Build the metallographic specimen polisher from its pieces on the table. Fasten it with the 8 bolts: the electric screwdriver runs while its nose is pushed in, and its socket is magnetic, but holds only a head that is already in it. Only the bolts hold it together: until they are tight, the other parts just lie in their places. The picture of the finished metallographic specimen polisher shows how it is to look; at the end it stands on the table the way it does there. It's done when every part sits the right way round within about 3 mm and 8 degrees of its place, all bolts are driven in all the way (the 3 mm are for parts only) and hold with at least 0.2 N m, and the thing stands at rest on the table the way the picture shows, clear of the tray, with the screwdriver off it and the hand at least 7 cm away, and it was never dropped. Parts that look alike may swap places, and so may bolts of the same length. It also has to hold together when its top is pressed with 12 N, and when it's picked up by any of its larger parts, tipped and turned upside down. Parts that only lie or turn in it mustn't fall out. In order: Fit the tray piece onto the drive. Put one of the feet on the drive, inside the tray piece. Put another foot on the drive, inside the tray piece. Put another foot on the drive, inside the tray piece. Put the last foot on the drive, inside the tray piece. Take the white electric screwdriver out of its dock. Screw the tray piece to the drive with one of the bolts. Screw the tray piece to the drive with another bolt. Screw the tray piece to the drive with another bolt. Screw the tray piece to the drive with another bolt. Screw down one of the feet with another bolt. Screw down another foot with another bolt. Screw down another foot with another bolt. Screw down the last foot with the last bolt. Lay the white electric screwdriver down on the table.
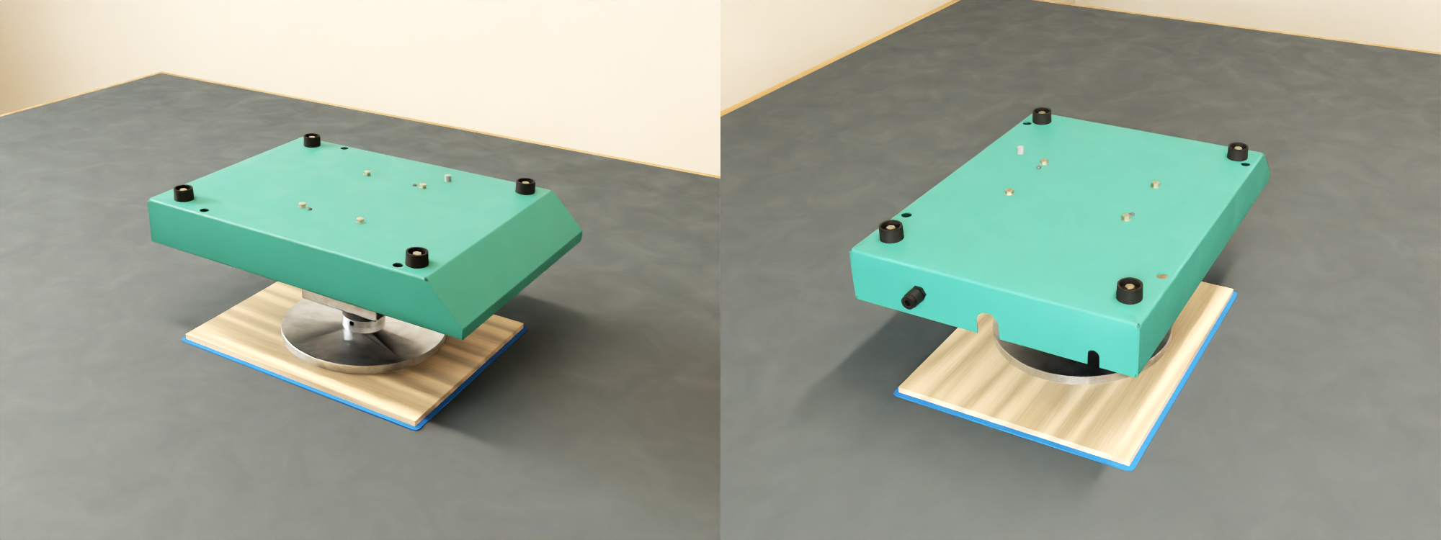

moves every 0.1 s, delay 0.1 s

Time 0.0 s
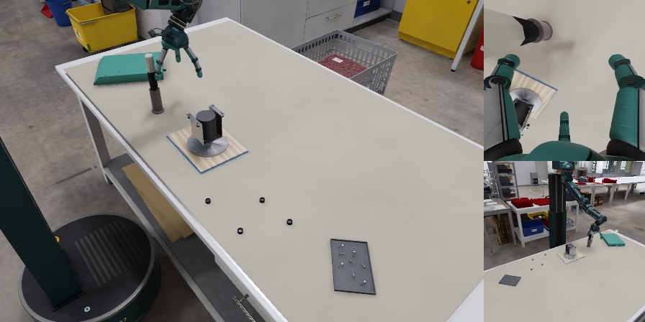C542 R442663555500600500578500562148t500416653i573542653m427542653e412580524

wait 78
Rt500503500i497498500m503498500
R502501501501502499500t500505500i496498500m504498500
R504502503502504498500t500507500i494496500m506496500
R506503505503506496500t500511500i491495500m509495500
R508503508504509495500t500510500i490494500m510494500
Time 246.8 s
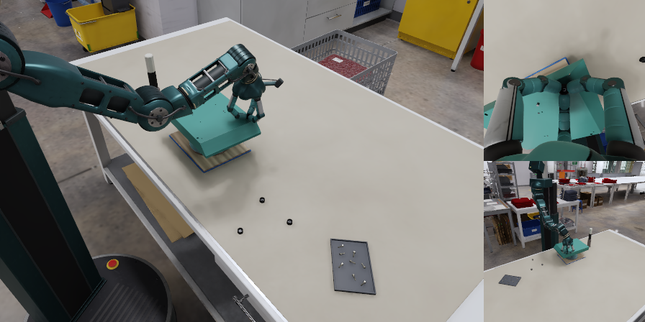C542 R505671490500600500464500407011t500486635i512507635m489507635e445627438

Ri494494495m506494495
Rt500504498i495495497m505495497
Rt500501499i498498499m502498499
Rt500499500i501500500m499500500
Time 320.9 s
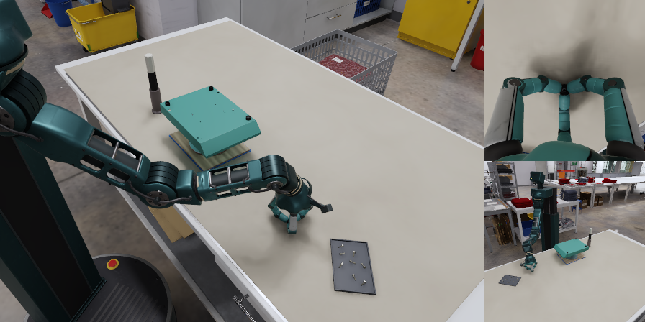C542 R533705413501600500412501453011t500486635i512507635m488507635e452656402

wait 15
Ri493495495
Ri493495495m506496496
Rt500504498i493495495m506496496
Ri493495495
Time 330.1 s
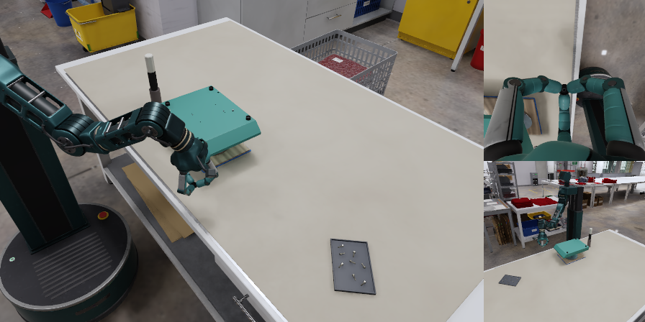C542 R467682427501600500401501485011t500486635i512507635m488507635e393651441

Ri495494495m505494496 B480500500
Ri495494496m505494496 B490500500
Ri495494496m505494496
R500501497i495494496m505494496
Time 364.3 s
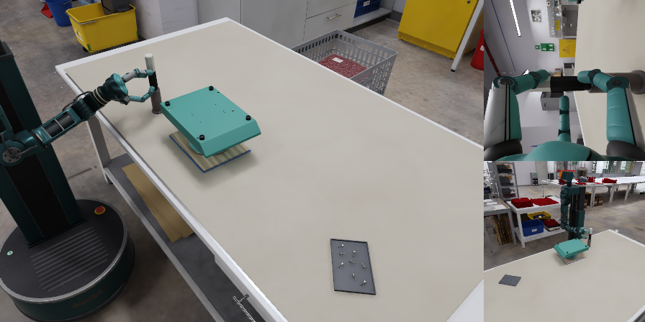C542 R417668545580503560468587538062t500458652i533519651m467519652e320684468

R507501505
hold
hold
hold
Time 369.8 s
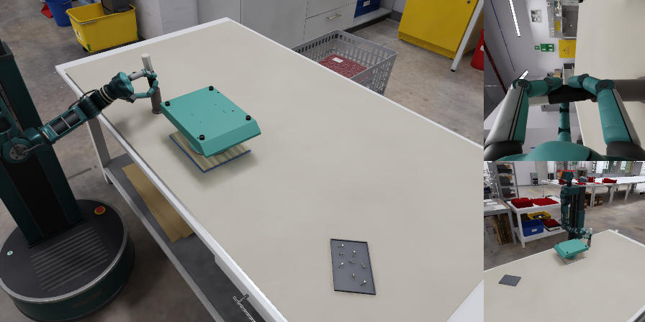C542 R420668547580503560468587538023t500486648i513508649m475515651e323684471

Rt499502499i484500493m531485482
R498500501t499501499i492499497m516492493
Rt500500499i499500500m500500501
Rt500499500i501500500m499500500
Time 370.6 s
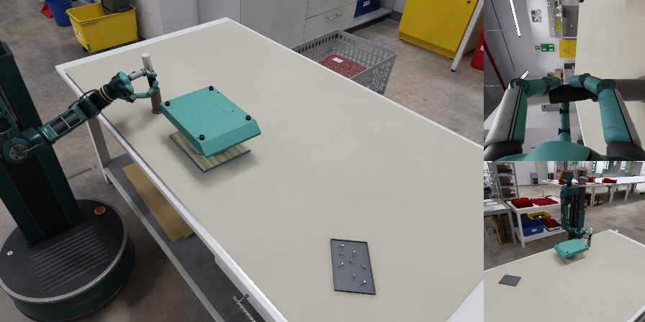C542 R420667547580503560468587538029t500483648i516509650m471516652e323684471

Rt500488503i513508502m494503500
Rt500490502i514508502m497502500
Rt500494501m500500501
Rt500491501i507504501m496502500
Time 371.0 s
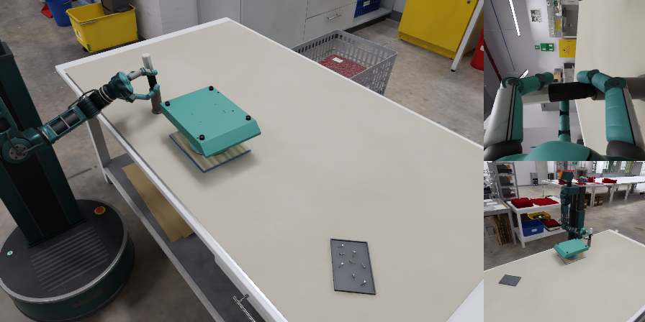C542 R420668547580503560468587538051t500470651i529517652m467519652e323684471

Rt500491501
Rm498501500
Rm501499500
Rt500494500i505503500m497502500
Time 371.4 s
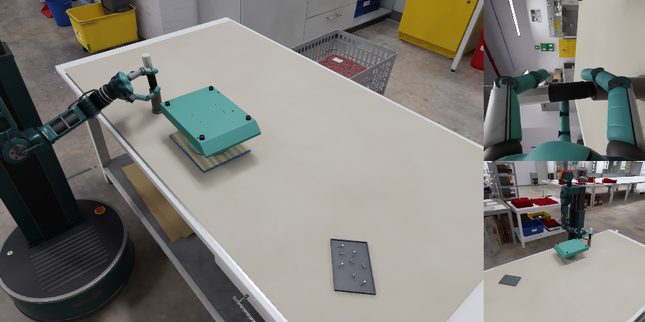C542 R420668547580503560467587538063t500461652i534520652m464521652e323684471

Rt500493500i506503500m496503500
hold
hold
hold
hold
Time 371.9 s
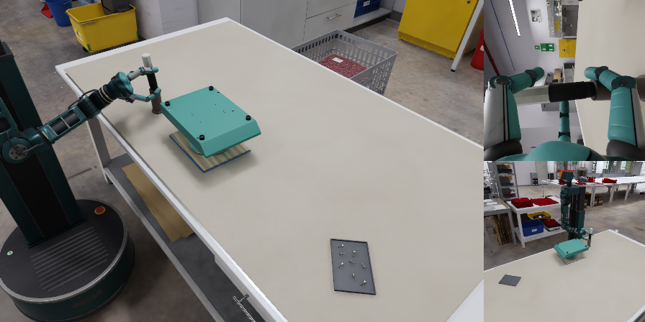C542 R420668547580503560468587538075t500454652i540523652m460523652e323684471

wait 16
R500500500500501500500
R500500500500502499500
R499500500500504497500
R498501500500506495500
R498501500501506495500
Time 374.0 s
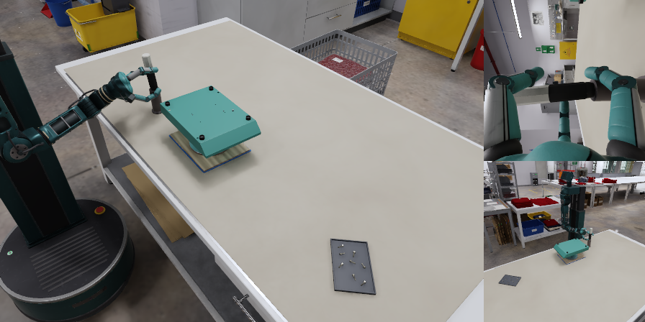C542 R420668547582502558471587539075t500454652i540523652m460523652e323684471

R498500500501505496500
R498500501500503497500
hold
R499500500
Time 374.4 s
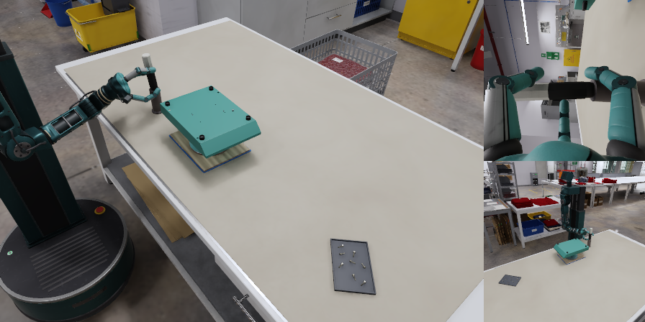C542 R419668547586496552479589541075t500454652i540523652m460523652e324684473

Rt500501500i499499500m501499500
Rt500505500i496498500m504498500
hold
Rt500505500i496498500m504497500
Rt500506499i492495498m508495498
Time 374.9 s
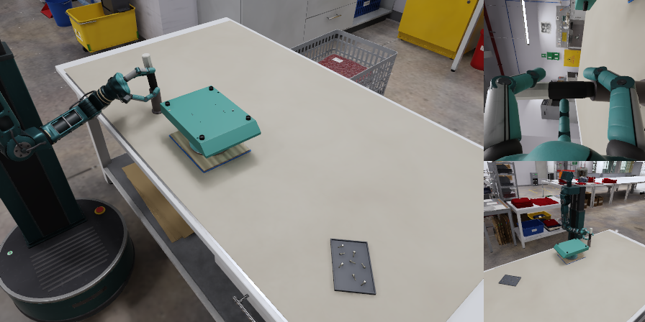C542 R419668547586496552479589541069t500458652i537521652m463521653e324684473

Rt500517496i478487493m522487493
Rt500524493i471483488m529483488
Rt500526490i470483485m530483485
Rt500525488i468482480m533481479
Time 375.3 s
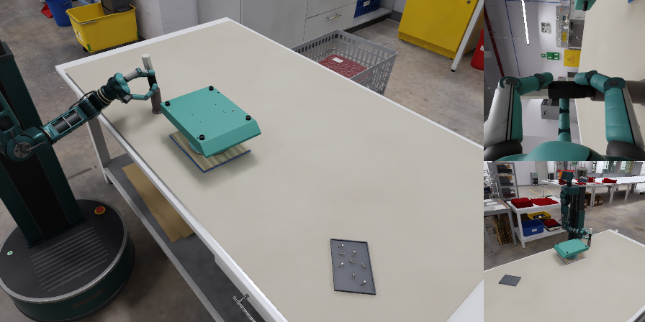C542 R419668547586496552479589541038t500473649i523513649m476514649e324684473

hold
Rt500520490i472484481m540477473
Rt500517492i474485483m541476472
Ri475486484m541476471
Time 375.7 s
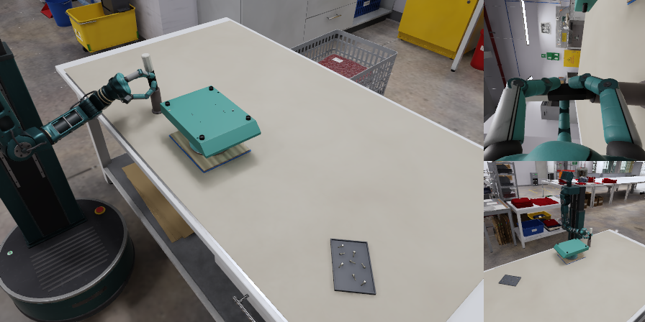C542 R419668547586496551479589541025t500484646i514508646m474515651e324684473

Ri475487483m542476469
Ri475487483
Ri475487483
Ri475487483
Ri475488483
Ri474488483m542476468
Ri474488483
Ri474489483
Ri474489483
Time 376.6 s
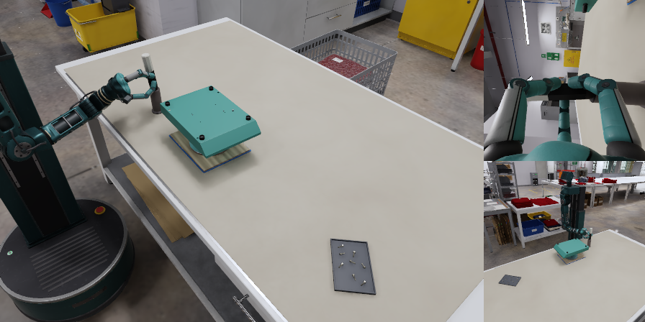C542 R419668546586496551479589541024t500485647i514508647m474515652e324684473

Rt499515492i474489483
Rt499515492i474490483
Rt499515492i474490483
Rt499515492i474490483m543476467
Rt499515492i473490483
Rt499515492i474491483
Rt499514492i474491483m542476468
Rt499514492i474491484
Rt499514492i474491484m543476467
Ri474491484
Rt499514493i474492484m543476467
R498498502t499514493i474492484
R499493502t499514493i474492484m543476467
R499486501t499514492i474492484m542476467
R499475500t499513492i474493484m542477468
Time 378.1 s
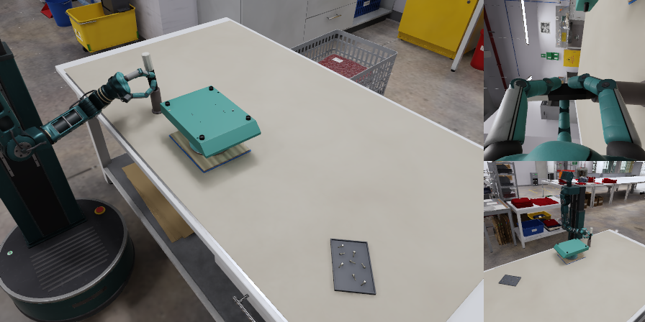C542 R419666547586496552479589541024t500485647i513508647m474515652e324684473

R500468500t499513493i475493485
R500461500t499512493i475494485
R500459499t499512494i475494486
R499462500t499512494i475495486
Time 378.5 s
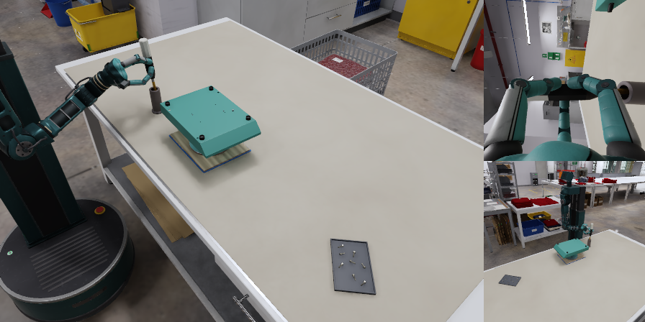C542 R419652547586496552479589541023t500486647i513507646m474515652e325684474

R499469500t499511494i475495486
R499478500t499511494i476495487
R499487499501500499500t499511494i476495487
R500494499t499511494i476496487
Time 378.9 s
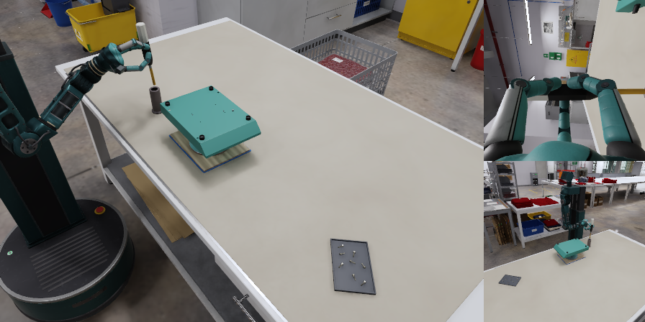C542 R419640547586496552479589541023t500486647i513507646m474515652e328684477

Rt499511494i476496487
Rt499511494i476496487m542476467
Rt499511494i476496487
Rt499511494i476497487
Rt499510495i476497488
Rt499510495i476497488
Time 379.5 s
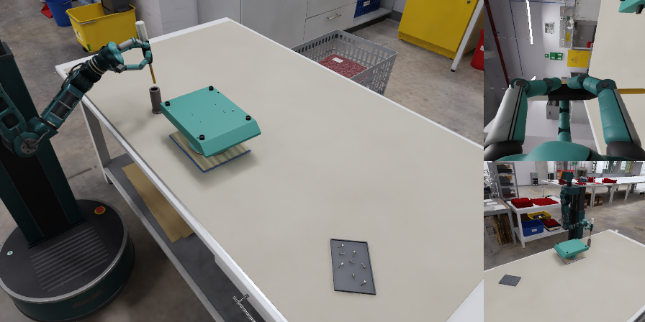C542 R419640547586495551480589542023t500486647i513507646m474515652e328684477

Rt498510495i476498488
Rt498510495i476498488
Rt498510495i476498488
R499499500t498510495i476498488
Rt498510495i476499488m542476466
Rt498510495i476499488
Rt498510495i476499488
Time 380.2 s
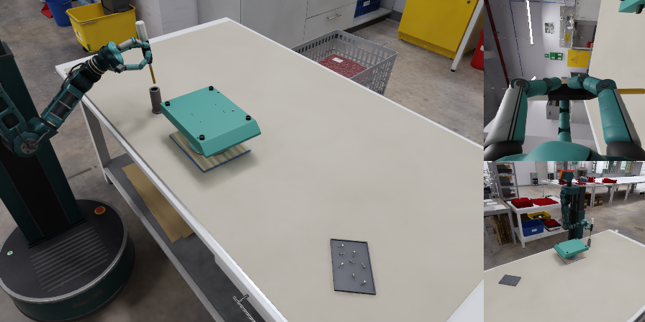C542 R419640547586495551480589542023t500485647i513507647m474515652e328684477

Rt498509495i476499488
Rt498509495i476500489
Rt498509496i476500489
Rt498509496i476500489
Rt498509496i476500489
Rt498509495i476501489
Rt498509495i476501489
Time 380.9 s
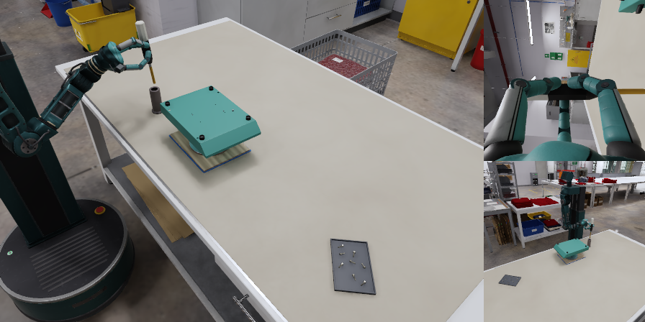C542 R419640547586495551480589542024t500485647i513507647m474515652e328684477

Rt498509495i477501489m542476465
Rt498508496i477501489
Rt498508496i477501489
Rt498508496i477501490
Rt498508496i477501490
Rt498508496i477501490
Rt498508496i477501490m543476465
Rt498508496i477501490m543476465
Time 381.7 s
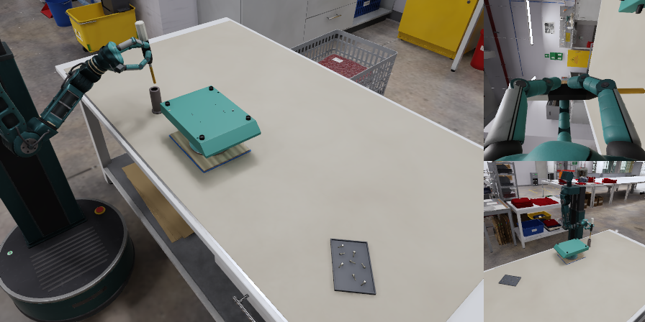C542 R419640547586495551480589542024t500485647i513507647m474515652e328684477

Rt498508496i477501490m543476465
Rt498508496i477501490m543476465
Rt498508497i477501490m543476465
Rt498508497i477501490m543476465
Rt498509496i477501490m543476465
Rt498509496i477501490m543476465
Rt498509496i477501490
Rt498509496i477501490
Rt498509496i477501490
Rt498509496i477501490
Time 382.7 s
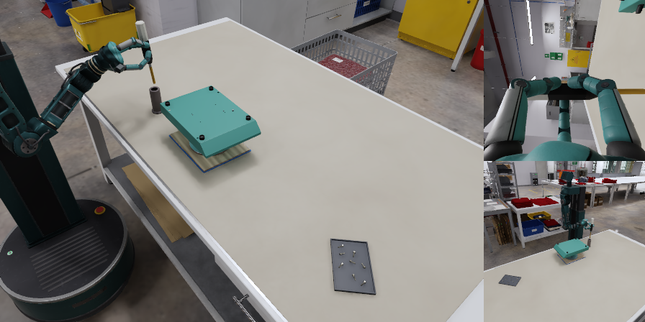C542 R419640547586495551480589542024t500485648i513508647m474515652e328684477

Rt498509496i477501490
Rt498509496i477501490
Rt498509495i477501489m543476464
Rt498509495i477501490m543476464
Rt498509495i477501490m543476464
Rt498508496i477501490
Rt498508496i477501490
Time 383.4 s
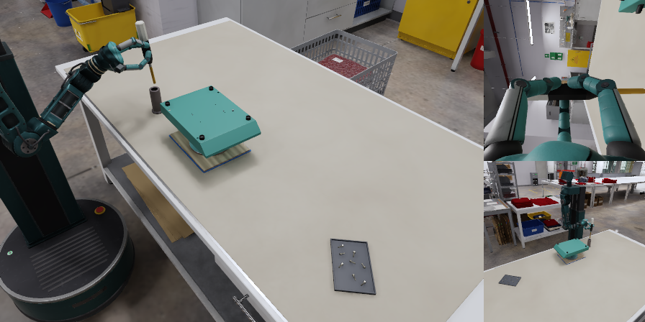C542 R419640547586495551480589542024t500485647i513508647m474515652e328684477

Rt498508496i477501490
Rt498508496i477501490
Rt498508496i477501490
Rt498508496i477501490
Rt498508496i477501490
Rt498508496i477501490
Rt498509496i477501490
Rt498509496i477501490
R500499499t498508496i477501490
R499499494500502500500t498509495i477501490m543476464
R497498488500504500500t498509495i477502490m543476464
R495497480500506499500t498509495i477502490m543476464
R493497473500508498500t498508496i477502490m543476464
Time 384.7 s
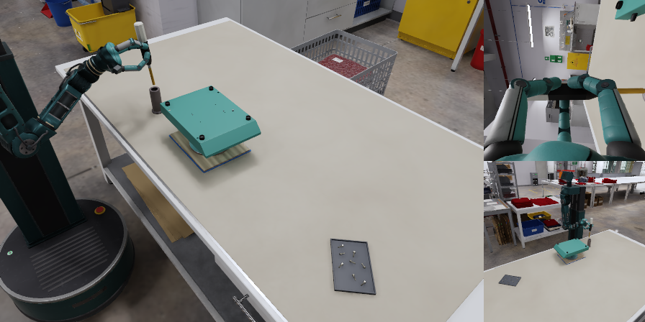C542 R418639543588495548482589542024t500485647i513508647m474515652e327684476

R490498463501512498500t498508496i477502490m543476464
R488498456501514498500t498508496i477502490m543476464
R487500453500515499500t498508496i477502490m543476464
R486503452500515499500t498508496i477502490m543476464
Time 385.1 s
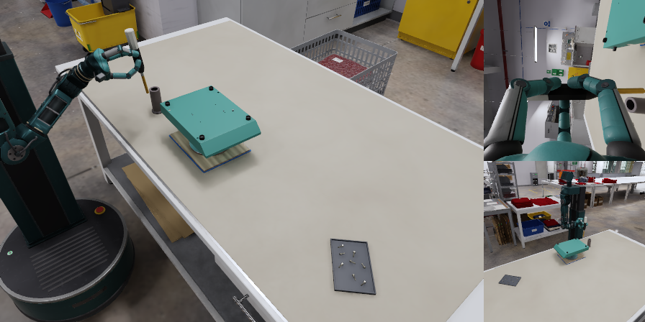C542 R414638526595493532492589545024t500485647i513508647m474515652e321684469

R485504452501515499500t498508496i477502490m543476464
R485505452501515500500t498508496i477502490m543476464
R485504452500515500500t498508496i477502490
R484502452500514501500t498508496i477502490
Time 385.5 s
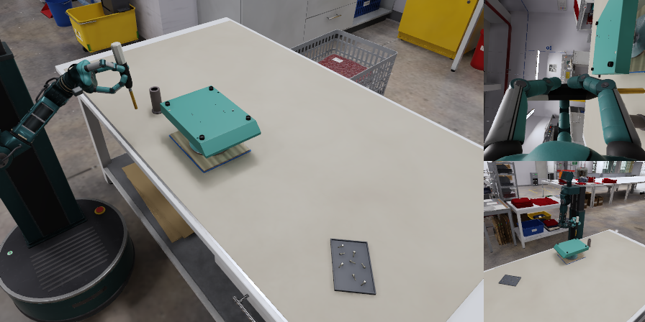C542 R408641504599492510502589546024t500485647i513507647m474515652e313683459

R482500454500513501500t498508496i477502490
R482499458500512501500t498508496i477502490
R483498465501510502500t498508496i477502490
R486497472501508502500t498508496i477502490
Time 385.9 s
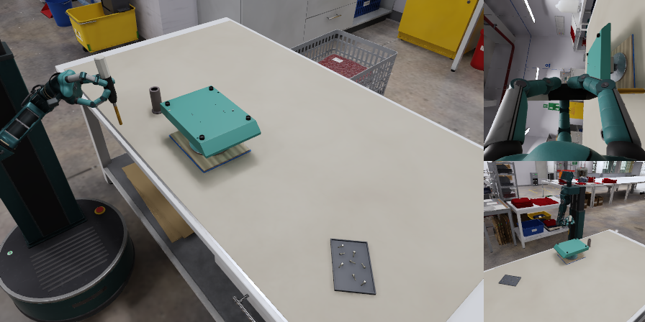C542 R400641485599494492509589545023t500485647i513507647m474515652e305680449

R490497481500505501500t498508496i477502490
R494497489500503501500t498508496i477502490
R497498495t498508496i477502490
Rt498508496i477502490
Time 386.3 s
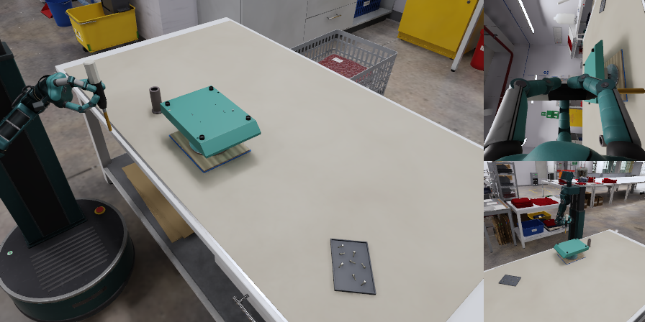C542 R396640477599496486510589545023t500485647i513507647m474515652e301678445

Rt498508496i478502490
Rt498508496i478502490
Rt498508496i478502490
Rt498508496i478502490
Rt498508496i478502490
Rt498508496i478502490
Rt498508496i478502490 B501500500
Rt498508496i478502491 B506500500
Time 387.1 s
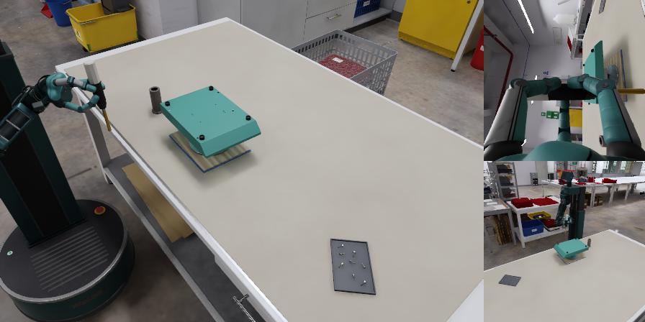C542 R396640477599496486510589545023t500485647i513507647m474515652e301678444

Rt498508496i478502491 B512500500
Rt498508496i478502491 B519500500
Rt498508496i478502490 B526500500
Rt498508496i478502490 B533500501
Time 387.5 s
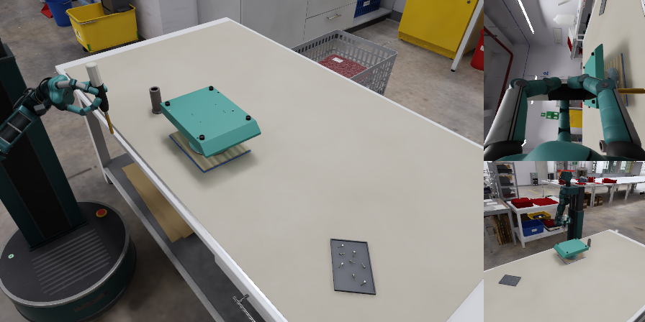C542 R400640472599496485510589545023t500485647i513507647m474515652e304678441

Rt498508496i478502490 B539500501
Rt498508496i478502491 B545500501
Rt498508496i478502491 B550500501
Rt498508496i478502491 B555500501
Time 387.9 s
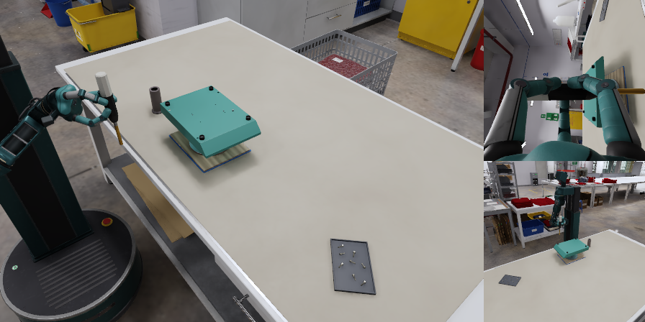C542 R411640458599496486510589545023t500485647i513507647m474515652e314678428

Rt498508496i478502490 B559500501
Rt498508496i478502490 B563500501
Rt498508496i478502490 B566500501
Rt498508496i478502491 B569500501
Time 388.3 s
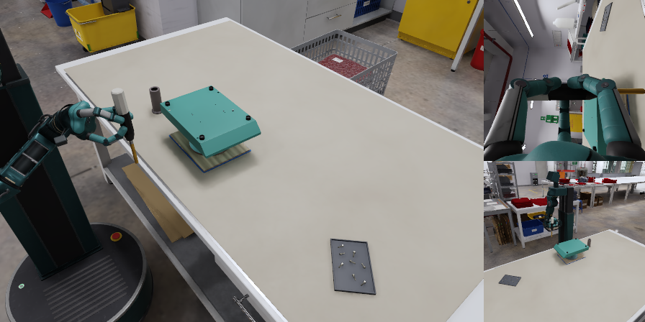C542 R427640438599496486510589545023t500485647i513507647m474515652e330678407

Rt498508496i478502491 B571500501
Rt498508496i478502491 B572500501
Rt498508496i478502490 B572500501
Rt498508496i478502490 B572500501
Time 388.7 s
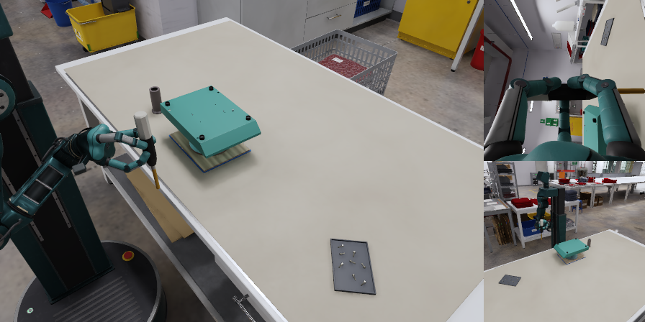C542 R446640413599496486510589545023t500485647i513507647m474515652e349678383

Rt498508496i478502490 B571500501
Rt498508496i478502491 B570500501
Rt498508496i478502491 B568500501
Rt498508496i478502491 B565500501
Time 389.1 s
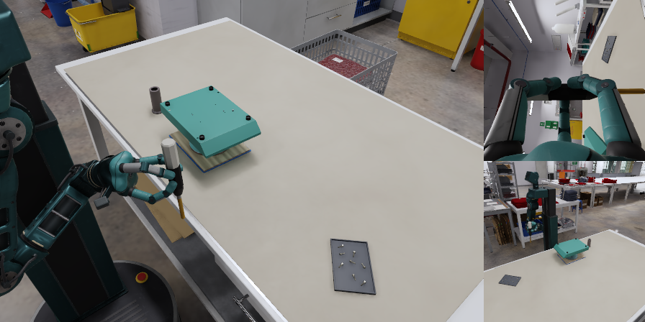C542 R465640389599496487510589545023t500485647i513507647m474515652e368678358

Rt498508496i478502491 B562500501
Rt498508496i478502490 B558500501
Rt498508496i478502490 B553500501
Rt498508496i478502490 B548500501
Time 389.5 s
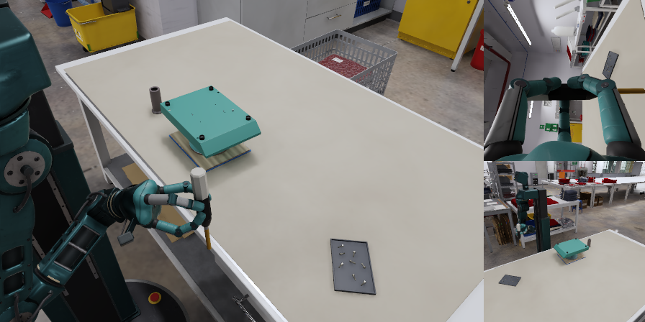C542 R482640368599496487510589545023t500485647i513507647m474515652e385678337

Rt498508496i478502491 B543500500
Rt498508496i478502491 B537500500
Rt498508496i478502491 B530500500
R499499501t498508496i478502491 B524500500
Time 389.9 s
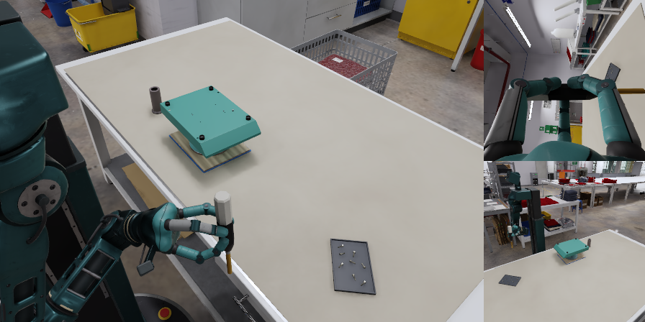C542 R493640354599496487509589545023t500485647i513507647m474515652e397678322

Rt498508496i478502491 B518500500
Rt498508496i478502490 B510500500
Rt498508496i478502490 B504500501
R499499502t498508496i478502490 B500500504
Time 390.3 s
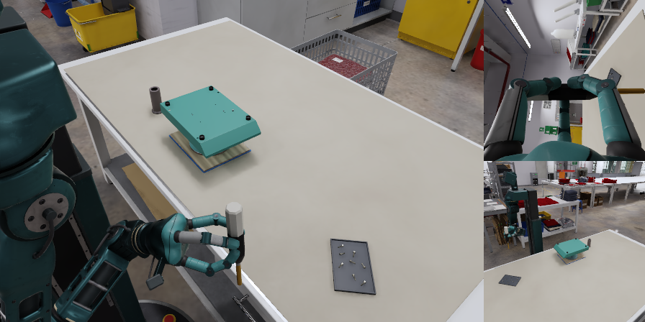C542 R497640349599496487509589545023t500485647i513507647m474515652e402678316

R499499504t498508496i478502491 B500500510
R500499506500498500500t498508496i478502491 B500500517
R501500507500497500500t498508496i478502491 B500500524
R501500508500497500500t498508496i478502491 B500500531
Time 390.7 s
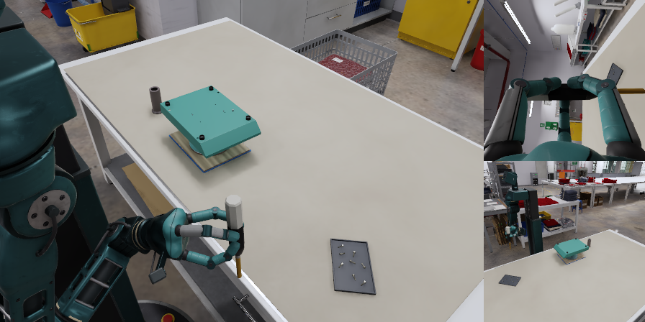C542 R497640354600496492507589545023t500485647i513507647m474515652e404678315

R500499510500497500500t498508496i478502491 B500500538
R499499510500497500500t498508496i478502491 B500500544
R499499509500497500500t498508496i478502491 B500500549
R499499507500497500500t498508496i478502491 B500500554
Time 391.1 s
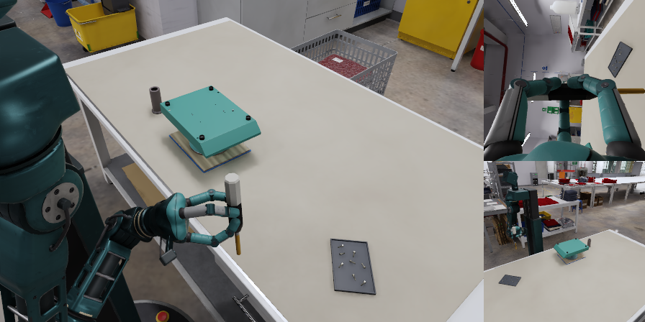C542 R496640369600496509499589546023t500485647i513507647m474515652e410678315

R499500507501497500500t498508496i478502490 B500500560
R498500507501497500500t498508496i478502490 B500500565
R498500507500498500500t498508496i478502491 B500500569
R498499506500498500500t498508496i478502491 B500500573
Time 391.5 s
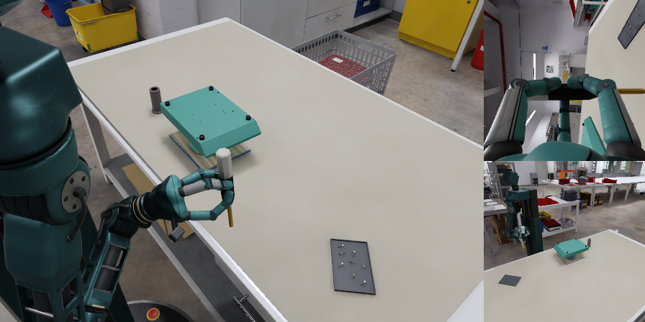C542 R492640387595496531489589545023t500485647i513507647m474515652e419679316

R498499505500498500500t498508496i478502491 B500500576
R498499504500498500500t498508496i478502491 B500500578
R498499503t498508496i478502491 B500500581
R498499503500499500500t498508496i478502491 B500500582
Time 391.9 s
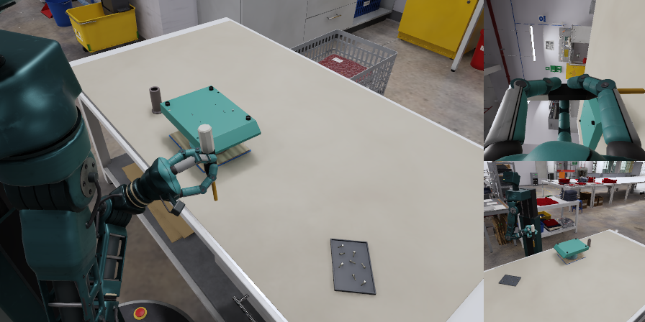C542 R481640407584496554478589541023t500485647i513507647m474515652e429679320

R498500502t498508496i478502491 B500500585
R498500502500499500500t498508496i478502491 B500500585
Rt498508496i478502491 B500500585
Rt498508496i478502491 B500500583
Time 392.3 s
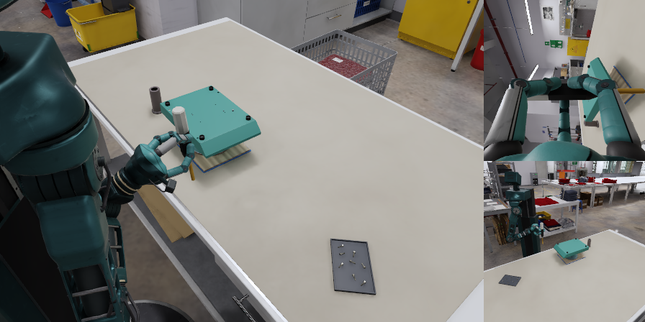C542 R465640425566496575468589533023t500485647i513507647m474515652e438679326

R500499499t498508496i478502491 B500500583
Rt498508496i478502491 B500500581
R501499499t498508496i478502491 B500500579
R503500499501501500500t498508496i478502491 B500500576
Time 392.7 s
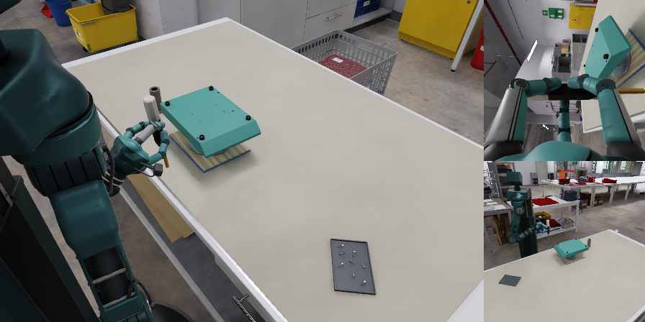C542 R447640436546496589461589524023t500485647i513507647m474515652e444679334

R504500498t498508496i478502491 B500500572
R503499498500501500500t498508496i478502491 B500500569
R504499498500502500500t498508496i478502491 B500500565
R505499498500502500500t498508496i478502491 B500500560
